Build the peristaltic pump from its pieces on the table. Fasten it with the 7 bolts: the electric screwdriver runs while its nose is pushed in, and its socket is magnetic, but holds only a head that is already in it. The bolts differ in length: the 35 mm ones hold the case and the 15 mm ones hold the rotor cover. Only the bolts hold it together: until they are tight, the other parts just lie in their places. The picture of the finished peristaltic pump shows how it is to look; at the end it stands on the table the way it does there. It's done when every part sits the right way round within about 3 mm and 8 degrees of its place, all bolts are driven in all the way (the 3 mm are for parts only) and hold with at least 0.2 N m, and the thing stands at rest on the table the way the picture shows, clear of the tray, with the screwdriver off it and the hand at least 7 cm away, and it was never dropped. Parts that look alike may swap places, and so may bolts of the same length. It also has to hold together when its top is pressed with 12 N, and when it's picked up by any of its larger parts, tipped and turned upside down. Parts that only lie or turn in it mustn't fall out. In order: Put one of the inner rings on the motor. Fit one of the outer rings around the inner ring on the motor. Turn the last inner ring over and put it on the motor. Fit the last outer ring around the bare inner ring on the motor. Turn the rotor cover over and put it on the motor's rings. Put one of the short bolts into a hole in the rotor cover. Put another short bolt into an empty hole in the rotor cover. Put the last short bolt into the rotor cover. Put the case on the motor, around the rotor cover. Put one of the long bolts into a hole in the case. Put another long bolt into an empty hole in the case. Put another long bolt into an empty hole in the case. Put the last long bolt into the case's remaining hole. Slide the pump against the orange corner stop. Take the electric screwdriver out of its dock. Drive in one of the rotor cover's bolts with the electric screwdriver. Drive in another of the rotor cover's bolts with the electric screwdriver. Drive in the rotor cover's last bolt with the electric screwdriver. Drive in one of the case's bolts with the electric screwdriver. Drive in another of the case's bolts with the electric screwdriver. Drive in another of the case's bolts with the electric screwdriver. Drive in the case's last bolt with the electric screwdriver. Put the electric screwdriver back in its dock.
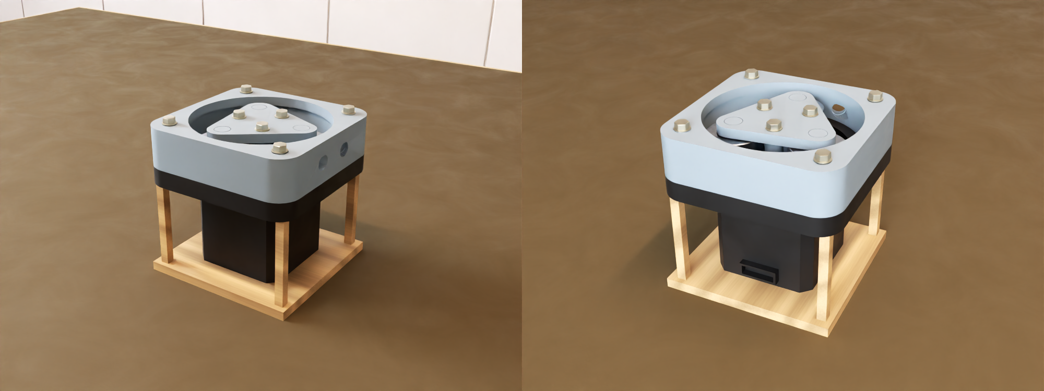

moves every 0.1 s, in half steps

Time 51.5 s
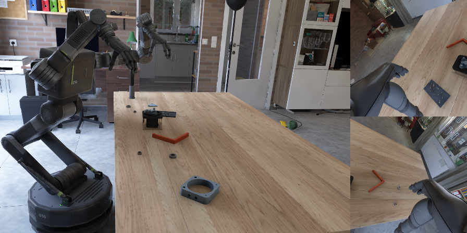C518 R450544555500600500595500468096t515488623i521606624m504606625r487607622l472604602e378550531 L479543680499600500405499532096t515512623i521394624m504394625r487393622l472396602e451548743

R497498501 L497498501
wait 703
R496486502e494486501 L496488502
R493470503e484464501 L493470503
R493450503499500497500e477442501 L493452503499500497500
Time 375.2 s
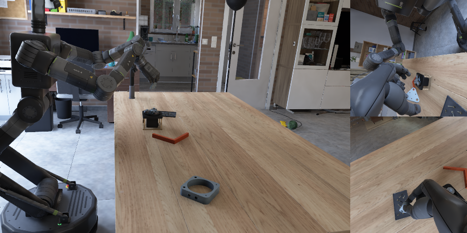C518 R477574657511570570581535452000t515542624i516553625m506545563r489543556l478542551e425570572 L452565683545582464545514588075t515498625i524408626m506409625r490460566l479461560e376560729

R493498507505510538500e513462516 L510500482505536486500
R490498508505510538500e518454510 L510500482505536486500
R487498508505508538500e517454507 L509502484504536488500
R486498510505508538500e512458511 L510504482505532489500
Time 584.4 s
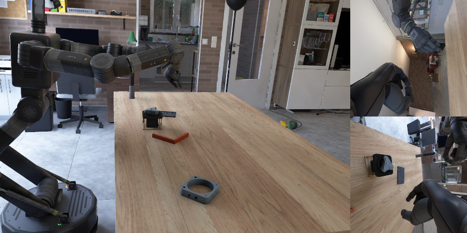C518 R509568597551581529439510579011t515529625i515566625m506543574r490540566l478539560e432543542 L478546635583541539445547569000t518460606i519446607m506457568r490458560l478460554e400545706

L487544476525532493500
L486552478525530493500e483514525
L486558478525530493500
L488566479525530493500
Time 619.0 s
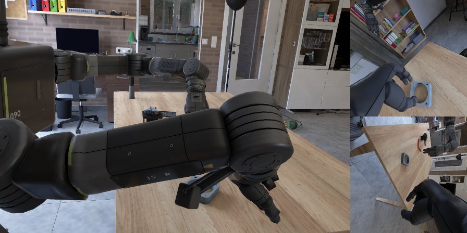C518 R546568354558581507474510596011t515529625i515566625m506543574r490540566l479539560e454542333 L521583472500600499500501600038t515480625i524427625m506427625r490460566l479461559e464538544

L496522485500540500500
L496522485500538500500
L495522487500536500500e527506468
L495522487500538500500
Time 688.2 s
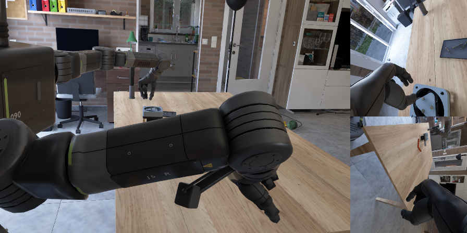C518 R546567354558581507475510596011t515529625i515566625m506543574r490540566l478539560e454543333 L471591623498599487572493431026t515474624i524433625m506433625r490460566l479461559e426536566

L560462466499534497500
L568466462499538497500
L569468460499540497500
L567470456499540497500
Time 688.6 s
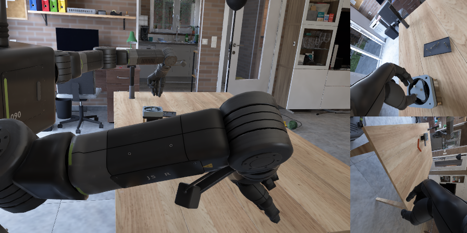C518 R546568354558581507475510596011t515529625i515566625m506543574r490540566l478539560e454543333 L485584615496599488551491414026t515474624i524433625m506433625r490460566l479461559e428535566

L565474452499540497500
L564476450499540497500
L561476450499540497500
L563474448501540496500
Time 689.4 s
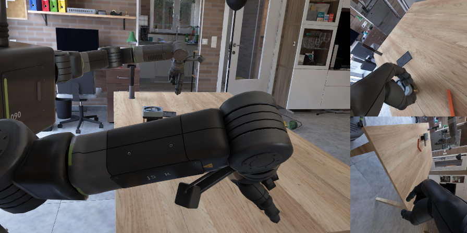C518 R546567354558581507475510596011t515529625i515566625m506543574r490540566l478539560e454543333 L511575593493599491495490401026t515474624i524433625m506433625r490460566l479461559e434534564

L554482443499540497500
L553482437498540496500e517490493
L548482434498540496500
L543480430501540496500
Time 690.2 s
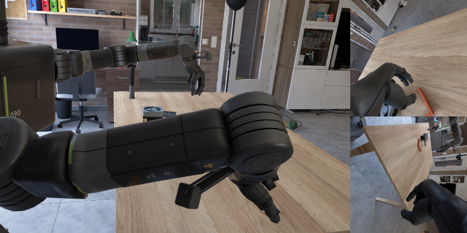C518 R546568354558581507474510596011t515529625i515566625m506543574r490540566l478539560e454542333 L530569565493600494440491420026t515474624i524433625m506433625r490460566l479461559e441532561

L530484426499538497500e515492493
Re503506499 L526484423499540497500
L520484422498540496500e511494495
L515486418498540496500
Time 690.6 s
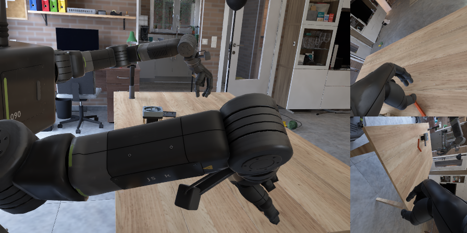C518 R546568354558581507475510596011t515529625i515566625m506543574r490540566l478539560e454543333 L535566550493600496420492440026t515474624i524433625m506433625r490460566l479461559e444532559

L514482417499540497500
L508490415499540497500
L508490415499540497500
L503490415499540497500
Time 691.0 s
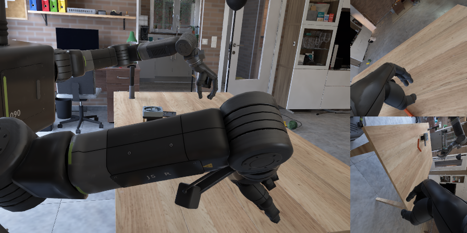C518 R546568354558581507475510596011t515529625i515566625m506543574r490540566l478539560e454542333 L537564533494600498406494466026t515474624i524433625m506433625r490460566l479461559e446531558

L498490416499540497500
L490492416499540497500e508494496
L485492417498540496500
L482492417498540496500
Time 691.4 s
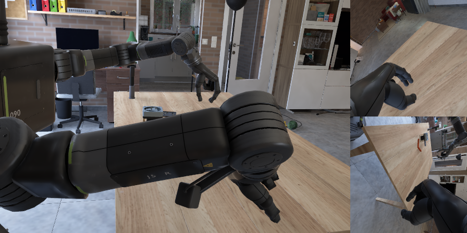C518 R546567354558581507474510596011t515529625i515566625m506543574r490540566l478539560e454542333 L535563516496600499400496494026t515474624i524433625m506433625r490460566l479461559e448530557

L479496418498540499500
L476496418499540497500
L472498417499540497500
L467496418499540497500e508496496
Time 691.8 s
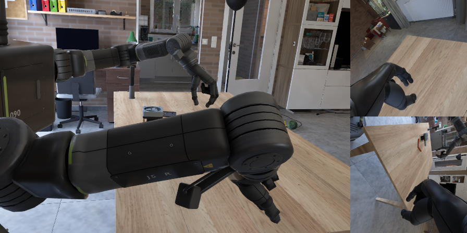C518 R546568354558581507474510596011t515529625i515566625m506543574r490540566l478539560e454542333 L530563499498600499403498523026t515474624i524433625m506433625r490460566l479461559e450531556

L463496421498538499500
L463496431499534497500
L468498441499530497500
L475500456498522499500
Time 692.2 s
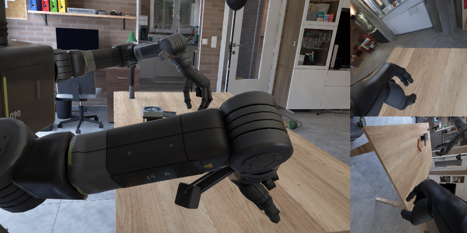C518 R546567354558581507474510596011t515529625i515566625m506543574r490540566l478539560e454542333 L523563486499600500411500545026t515474624i524433625m506433625r490460566l479461559e451530555

L483500469500514500500
L489498480500508500500
hold
hold
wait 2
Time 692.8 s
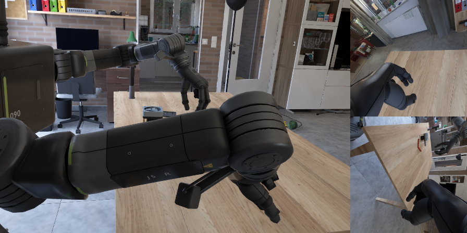C518 R546567354558581507474510596011t515529625i515566625m506543574r490540566l478539560e454542333 L522563482499600500413500550026t515474624i524433625m506433625r490460566l479461559e452531554

hold
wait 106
B499502501
B497508504
B495516507
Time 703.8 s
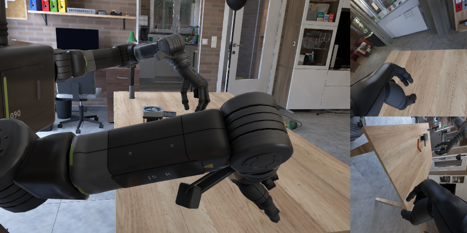C518 R546568355558581508474509596011t515529625i515566625m506543574r490540566l478539560e454542335 L521563484499600500413499549026t515474624i524433625m506433625r490460566l479461559e451531556

B492524511
B489531514
B487538517
B485543519
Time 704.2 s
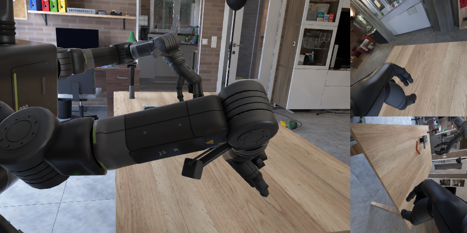C518 R547567376558581510470510595011t515529625i515566625m506543574r490540566l478539560e456542351 L517563503499600500411499545026t515474624i524433625m506433625r490460566l479461559e444531572

B483548522
B481553524
B479556526
B478560528
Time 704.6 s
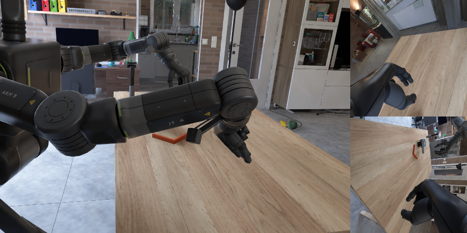C518 R547568411557581514463509593011t515529625i515566625m506543574r490540566l478539560e457542380 L507563536499600500408499539026t515474624i524433625m506433625r490460566l479461559e430531600

B478561529
B477563529
B477564529
L497498498500502500500 B477563529
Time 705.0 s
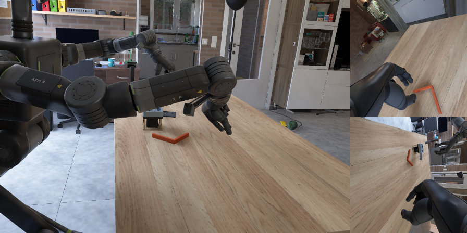C518 R543568450556581519456510589011t515529625i515566625m506543574r490540566l478539560e456542416 L494563571499600499405500531026t515474624i524433625m506433625r490460566l479461559e409531632

B477561528
L498496496 B478559527
B480556526
B481553524
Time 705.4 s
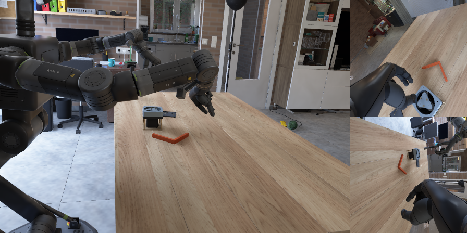C518 R535567496554581524448510585011t515529625i515566625m506543574r490540566l478539560e453542449 L474563612499600499403500523026t515474624i524433625m506433625r490460566l479461559e387531660

B483548522
B485542520
B487536517
B490529513
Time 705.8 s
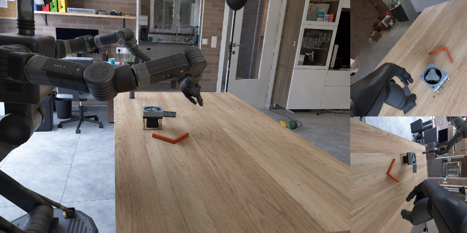C518 R527567525552581527443510581011t515529625i515566625m506543574r490540566l478539560e448542473 L460563637499600499401500517026t515474624i524433625m506433625r490460566l479461559e370531679

B493523510
B495516507
B497508503
hold
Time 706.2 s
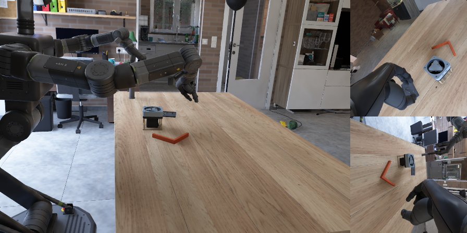C518 R524568535552581528441510580011t515529625i515566625m506543574r490540566l478539560e446542482 L454563645499600499401500515026t515474624i524433625m506433625r490460566l479461559e364531686

hold
hold
hold
hold
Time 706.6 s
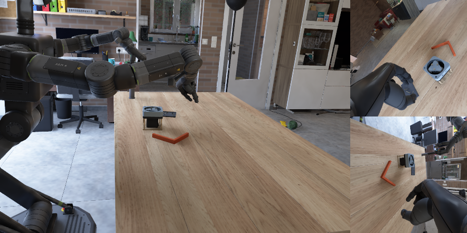C518 R524568534551581528441510580011t515529625i515566625m506543574r490540566l478539560e446542481 L454563645499600499401499515026t515474624i524433625m506433625r490460566l479461559e364531686

hold
hold
hold
hold
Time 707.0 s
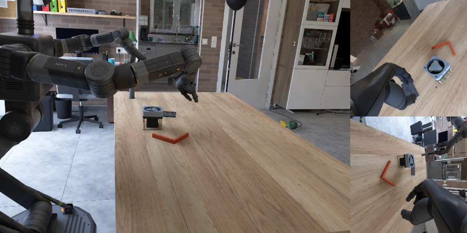C518 R524567535552581528441510580011t515529625i515566625m506543574r490540566l478539560e446542481 L454563645499600499401499515026t515474624i524433625m506433625r490460566l479461559e363531686

hold
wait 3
Lt500505501i499493502m499505497
Lt500517502i497480502m499517484
Lt500530500i496470500m499523467
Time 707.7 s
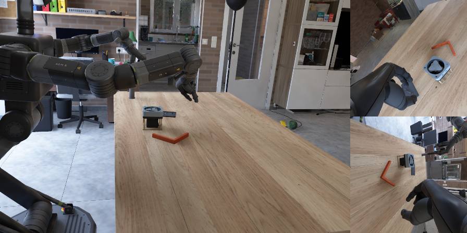C518 R524567535552581528441510580011t515529625i515566625m506543574r490540566l478539560e446542481 L454563645499600499401499515032t515480626i523424627m506440620r490460566l479461559e364531686

Lt500532498i495470497m500517457
Lt500523497i494481496m501507471
Lm501500484
Lm501499494
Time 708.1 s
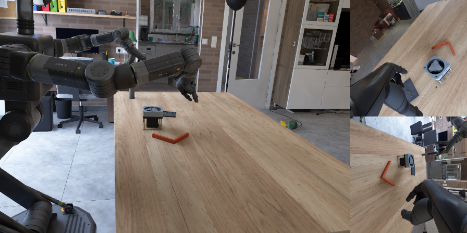C518 R524567535552581528441510580011t515529625i515566625m506543574r490540566l478539560e446542481 L454563645499600499401499515071t515511623i516394624m506457578r490460566l479461559e364531686

hold
Lm500500499
hold
L498500499t500490502i500504502
L501504503500496500500t500485502i500509502
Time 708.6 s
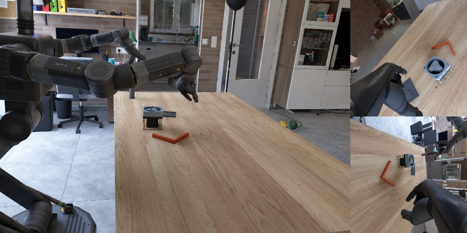C518 R524567535552581528441510580011t515529625i515566625m506543574r490540566l478539560e446542481 L454563645499600499401499515066t515507624i515397625m506456575r490460566l479461559e364531686

L504512508498490499500t501485499i500511501
L508524513498484499500t500488493i500513498
L512536521498480499500t500489487i500512492
L515546527497474498500t501490485i500513485
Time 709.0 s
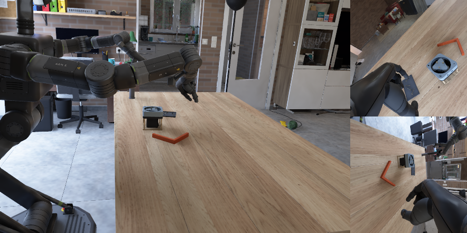C518 R524567535552581528441510580011t515529625i515566625m506543574r490540566l478539560e446542481 L457569649500600498400500503038t515489615i515415620m506456575r490460566l479461559e363532687

L519554533497468498500t501490489i501511485
L519558535497464498500t501488494i501510491
L521560536497462498500t501490498i501510497
L522562535497462498500t501489499i501510499
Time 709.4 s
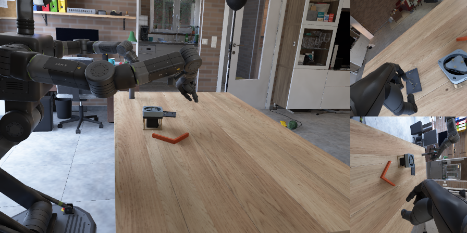C518 R524567535552581528441510580011t515529625i515566625m506543574r490540566l478539560e446542481 L461582656502600495403501477018t517476607i517429608m506456575r490460566l479461559e364536686

L522562535495464497500i502512500
L522560535495464497500i501505500
L521558536497462498500t500497500i500505500e522514493
L519556535497462498500t500502500i500503499r500499499
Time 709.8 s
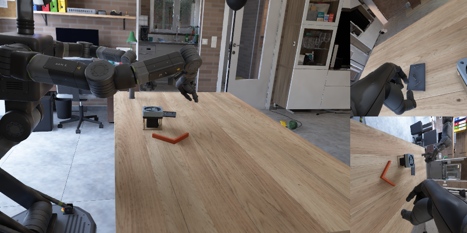C518 R524567535552581528441510580011t515529625i515566625m506543574r490540566l478539560e446542481 L466594663505600492411501455008t517469606i518437608m506457574r490460566l479461559e368540685

L519556535497464498500t500499498i501509497m500500497r500499498l500499498
L519562535497464498500t501492495i503513493r500500497l500500497
L519562533498464496500t502487494i503513493m500500497r500500497
L520562531498466496500t500503502i499494503m500500499r500500499l501500500
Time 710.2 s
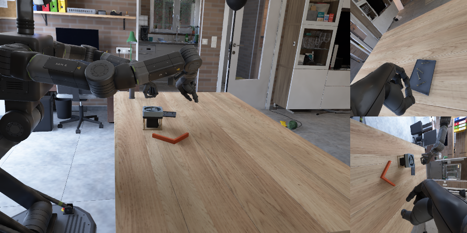C518 R524568535552581528441510580011t515529625i515566625m506543574r490540566l478539560e446542481 L471609671509599491428500431000t518462602i521450602m506457571r490460563l479461557e374545683

L521560526497470498500t499504503m500500503r500500502l500500502
L520558521498474499500t499504503
L515554513498482499500t500500501i498497501r500500502e533522481
L510546507499488497500t500500501l500500501
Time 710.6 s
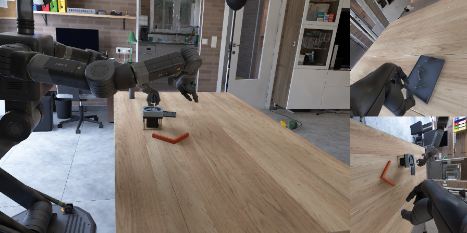C518 R524568535552581528441510580011t515529625i515566625m506543574r490540566l478539560e446542481 L475621675511599490440499420004t518467606i518439608m506457574r490460565l479461559e380551679

L508536503501494498500
L504526498
L502514497
L501504498
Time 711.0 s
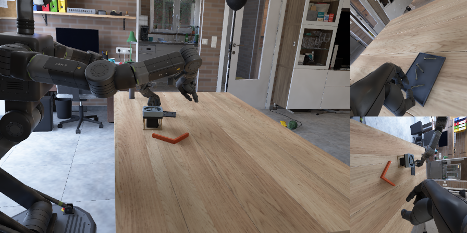C518 R524567535552581528441510580011t515529625i515566625m506543574r490540566l478539560e446542481 L477626675511599491441499419004t517467606i518439608m506457574r490460566l479461559e383554677

hold
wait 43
L499498497
L501498498
L502502497
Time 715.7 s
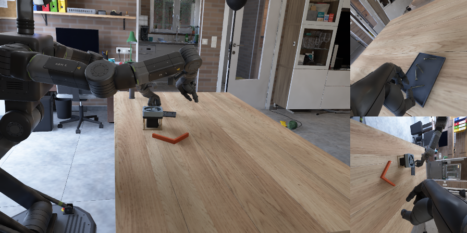C518 R524567535552581528441510580011t515529625i515566625m506543574r490540566l478539560e446542481 L477626675511599491441500419004t517467606i518439608m506457574r490460566l479461559e383554676

L505504493
L507504493
L507504493500502500500
L506506495
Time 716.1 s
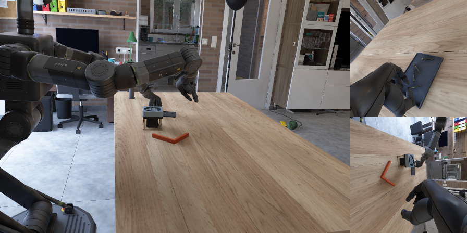C518 R524567535552581528441510580011t515529625i515566625m506543574r490540566l478539560e446542481 L479628674511599491441499419004t517467606i518439608m506457574r490460566l479461559e385555675

L505506496498502499500
L502506497
L501506498
L499508497
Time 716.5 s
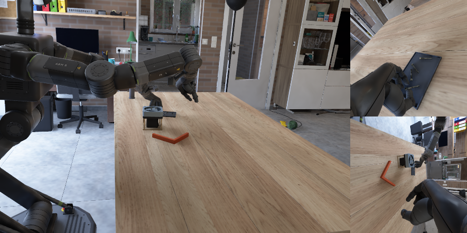C518 R524567535552581528441510580011t515529625i515566625m506543574r490540566l478539560e446542481 L479630674511599490440499420004t517467606i518439608m506457574r490460566l479461559e385556674

L499506497
L499504497
L498502499
L498502499
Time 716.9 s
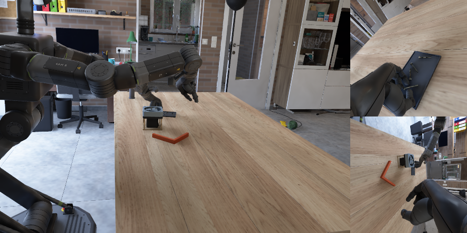C518 R524567535552581528441510580011t515529625i515566625m506543574r490540566l478539560e446542481 L479631673512599490440499420004t517467606i518439608m506457574r490460566l479461559e386557674

L497502501
L498502499
hold
L498502499
L498498499
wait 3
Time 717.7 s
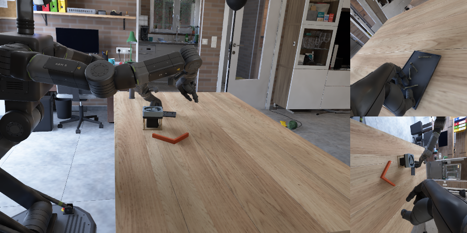C518 R524567535552581528441510580011t515529625i515566625m506543574r490540566l478539560e446542481 L479632673512599490440499420004t517467606i518439608m506457574r490460566l479461559e386557674

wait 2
Li500500501
Lt500499500i500501500
Lt500497499i500503499m500500499r500500499l500500499
Lt501495498i501505498m500500497r500500497l500500497
Lm500500497l501500497
Lt500497499m500500497r500500497
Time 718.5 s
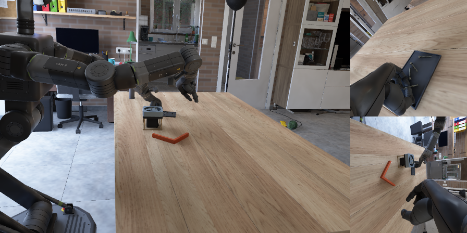C518 R524567535552581528441510580011t515529625i515566625m506543574r490540566l478539560e446542481 L479632674511599490440499420000t518462605i519444606m506457571r490460563l479461557e386557674

Lt500498499i500502499m500500497r500500497l501499498
L500498500t500498500m500500497l500500498
Lt500498500i500502500m500500497r500500497l500500498
L498498499t500498500m500500497l500500498
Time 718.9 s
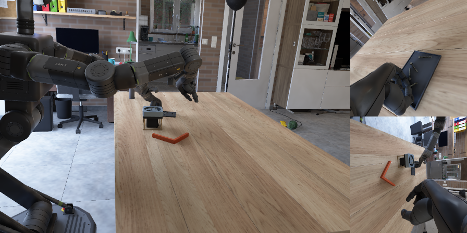C518 R524567535552581528441510580011t515529625i515566625m506543574r490540566l478539560e446542481 L480632674512599490440499420000t518460604i519445606m506457568r490460560l479461554e386557674

Li500502500m500500497r500499497l500500498
L498500499m500500497l500499498
Lt500499500i500501500m500499498l500499499
Li500502500r500498499
Lm500499501r500499500
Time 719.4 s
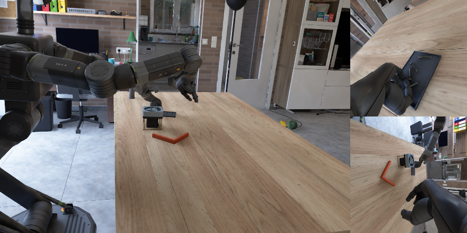C518 R524567535552581528441510580011t515529625i515566625m506543574r490540566l478539560e446542481 L480632674512599490440499420000t518460605i519446607m507455565r490458557l479460552e386557674

Lt500498500l500499501
L498498499r499500501
Ll500500501
hold
Li501503499
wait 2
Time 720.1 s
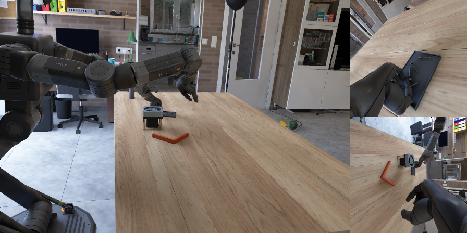C518 R524567535552581528441510580011t515529625i515566625m506543574r490540566l478539560e446542481 L480632674512599490440499420000t518460605i520446607m507455565r490458558l479459553e386557674

Lt500497499m500501501
hold
Le471598475
hold
L490502508t500496499i500504498m500499499
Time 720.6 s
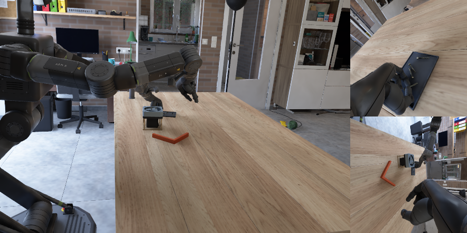C518 R524568534551581528441510580011t515529625i515566625m506543574r490540566l478539560e446542481 L480632673511599490440499420000t518460605i520446607m507456566r490458558l479459553e383566672

Lt500496498m500499498r500500499l500499499
Lr500499498
Lt501496498m500500498l500499498
hold
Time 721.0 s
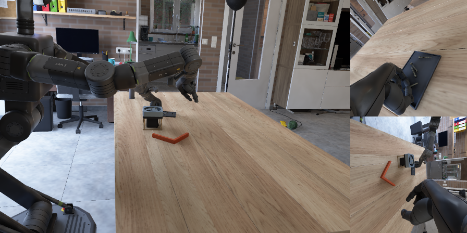C518 R524567534552581528441510580011t515529625i515566625m506543574r490540566l478539560e446542481 L480632674512599490440499420000t518460605i519446607m507455564r490457557l478458552e382569671

hold
Lr500500499
hold
hold
Li501504497
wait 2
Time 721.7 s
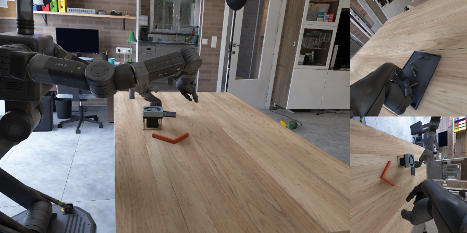C518 R524567534552581528441510580011t515529625i515566625m506543574r490540566l478539560e446542481 L479632674512599490440499420000t518460605i519446607m507455563r490457556l478458551e382569671

hold
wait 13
R496498502 L500498500
R492498512500502500500 L498496499
R487498525500504500500 L498490499
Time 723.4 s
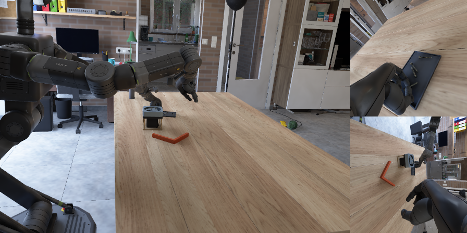C518 R524567536552581528441510580011t515529625i515566625m506543574r490540566l478539560e446543481 L480632674511599490440499420000t518460605i519446607m507455563r490457556l478458551e382569671

R480498540500506500500 L497482498i501505498
R474498555500508500500 L498468496503502499500
R469498573500508500500 L498454492507506497500
R464500587500510500500 L500436486509512494500
